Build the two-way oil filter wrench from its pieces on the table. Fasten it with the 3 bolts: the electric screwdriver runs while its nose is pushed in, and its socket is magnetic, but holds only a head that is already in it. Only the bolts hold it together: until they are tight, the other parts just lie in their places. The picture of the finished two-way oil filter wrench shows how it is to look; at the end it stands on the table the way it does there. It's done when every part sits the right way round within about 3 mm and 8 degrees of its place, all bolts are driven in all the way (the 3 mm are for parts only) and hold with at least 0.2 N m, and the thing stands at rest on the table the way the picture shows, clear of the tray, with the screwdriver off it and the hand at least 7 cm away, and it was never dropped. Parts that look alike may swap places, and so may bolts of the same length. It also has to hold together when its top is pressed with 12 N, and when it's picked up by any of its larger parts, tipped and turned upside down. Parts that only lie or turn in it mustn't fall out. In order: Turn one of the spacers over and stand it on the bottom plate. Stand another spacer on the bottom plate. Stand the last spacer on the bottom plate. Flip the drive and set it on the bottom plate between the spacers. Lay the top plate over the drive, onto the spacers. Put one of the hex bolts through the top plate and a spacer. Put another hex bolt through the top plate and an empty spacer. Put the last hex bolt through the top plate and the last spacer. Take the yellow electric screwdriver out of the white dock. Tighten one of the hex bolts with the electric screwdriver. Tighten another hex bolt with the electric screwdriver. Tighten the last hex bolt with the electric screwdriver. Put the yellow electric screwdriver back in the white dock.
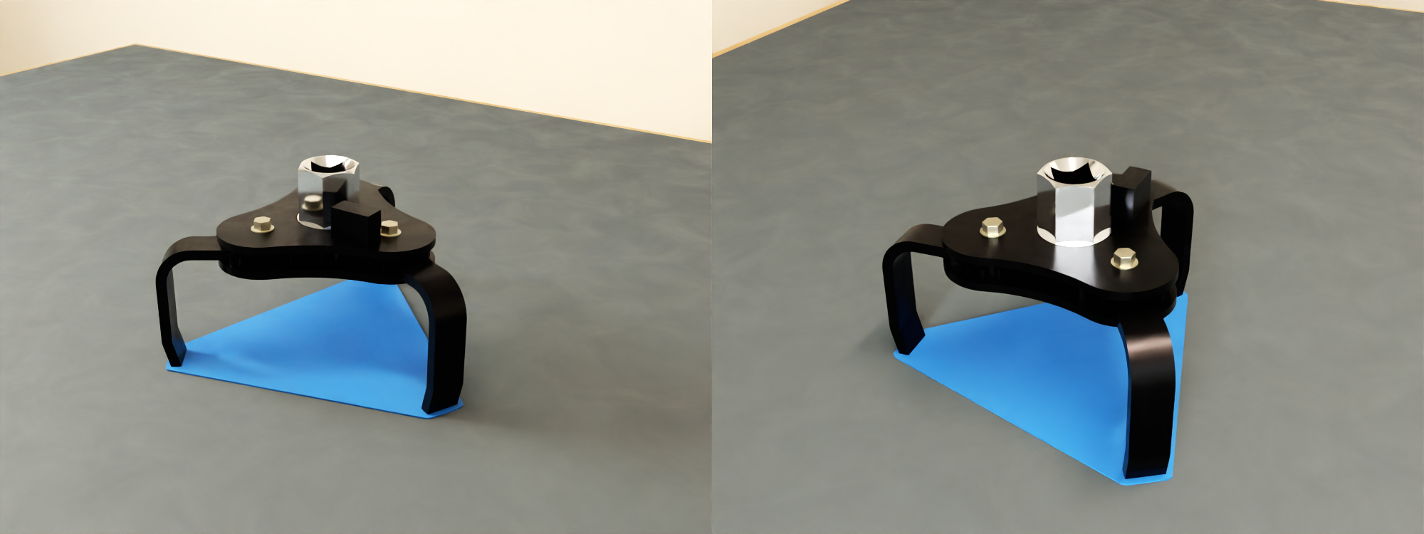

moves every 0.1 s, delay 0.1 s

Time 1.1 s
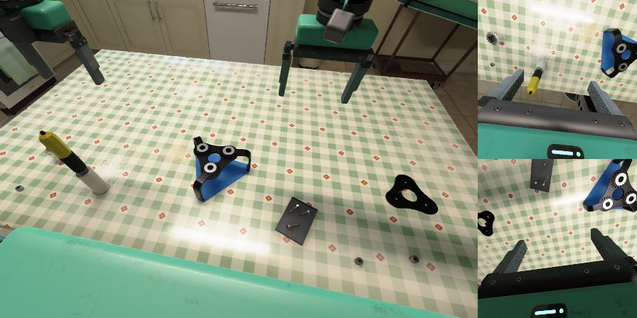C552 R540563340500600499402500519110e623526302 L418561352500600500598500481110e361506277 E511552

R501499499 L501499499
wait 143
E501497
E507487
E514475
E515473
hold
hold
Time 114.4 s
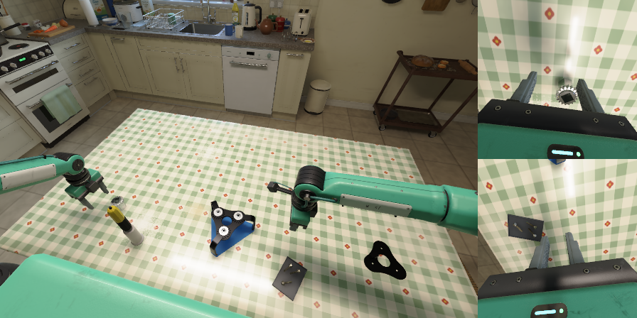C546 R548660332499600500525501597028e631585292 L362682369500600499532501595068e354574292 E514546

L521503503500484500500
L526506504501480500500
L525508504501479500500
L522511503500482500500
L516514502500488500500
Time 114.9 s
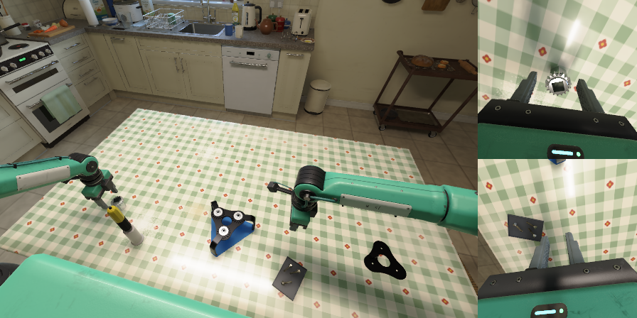C546 R548660332499600500525501597028e630585292 L373686371500600500500500600068e356578296 E514546

L509514500500494500500
L503511499
L501506499500499500500
hold
hold
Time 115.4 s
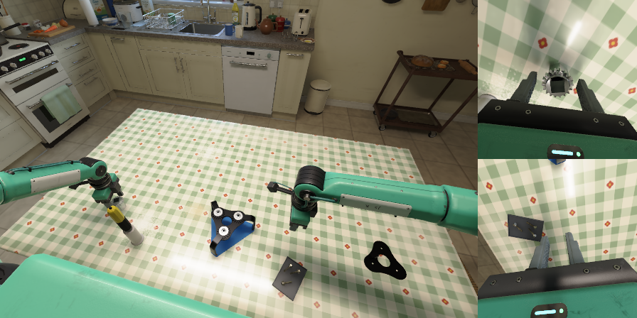C546 R548660332499600500525501597028e631585292 L376692371500600499494501600068e358582298 E514546

hold
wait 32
L500499499500500500460
L500499499500500500460
L501498499500500500460
L501498499501500500490
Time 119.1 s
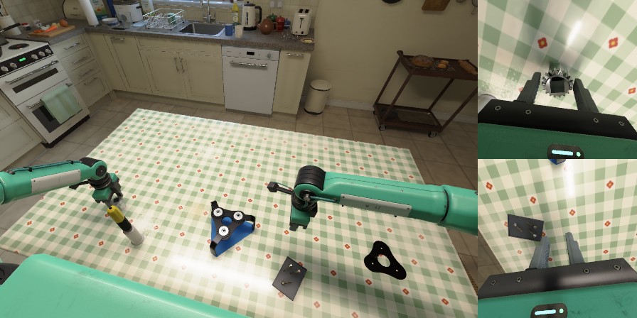C546 R548660332499600500525501597028e631585292 L375692371501600499494501600049e358582298 E514546

L501498499501500500490
L501496499500500500490
L501494499
L504488499500501499500
R501499498500500500528 L509482498501502498500
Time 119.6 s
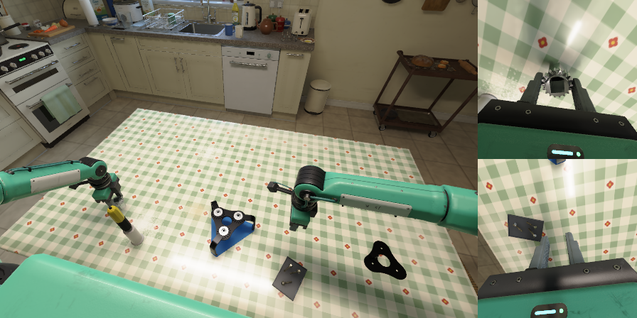C546 R548660332499600499525501597028e631585292 L376691371501600499494501600049e358581297 E514546

R499499500500501502500 L519479498501505495500
R496499503500502505500 L529479498502508491500
R490498508498504512500 L541479499503511487500
R484497513497505519500 L550479500504513484500e499495501
R479496518496507526500 L555478499505515483500
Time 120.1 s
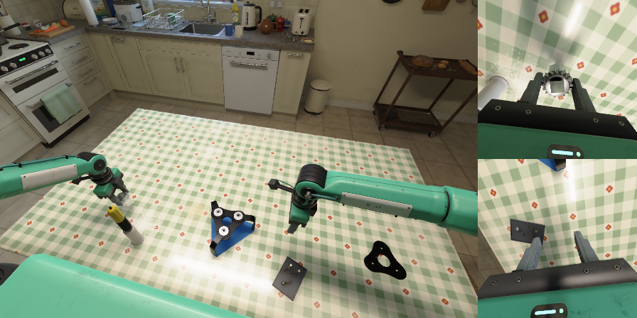C546 R545660334488599498528506596056e632588290 L390681371516599502508497600049e356577295 E514546

R475495521495509529500 L557477499506516482500
R474493522493509531500 L558477497507515482500
R473492522492509532500 L558478497508515482500
R474492523491508532500 L557478498509514482500
R475491523491508531500 L558477499510514482500
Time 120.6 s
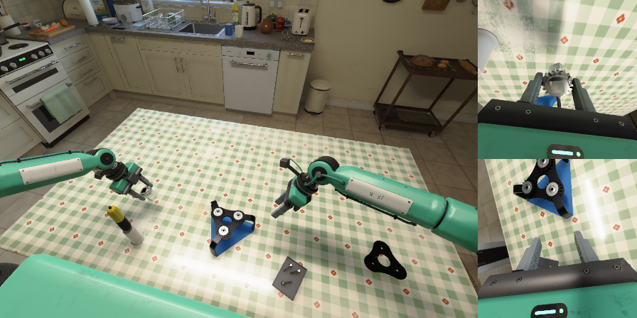C546 R532657346439579493533533588056e630601284 L419670371546589505531479593049e356577295 E514546

R475491523490507531500 L558476498511513482500
R475490522489506531500 L558476497512512482500
R476490522488505531500 L557476498513512482500
R477489523488504531500 L557475499514511482500e510516509
R478489523488503531500 L557475499515510482500
